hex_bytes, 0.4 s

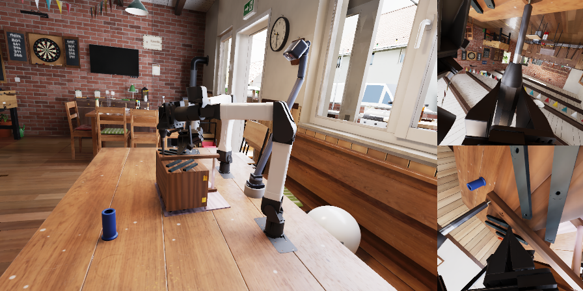R -151 278 942, -3 75 -66, 32 64 70, 0. L -218 168 918, -88 18 43, -44 1 -90, 34. Camera 483, 2 24 97, 100 -7 0

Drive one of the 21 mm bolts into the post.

8008008007FC8067FEFFF81980080D800811800B04
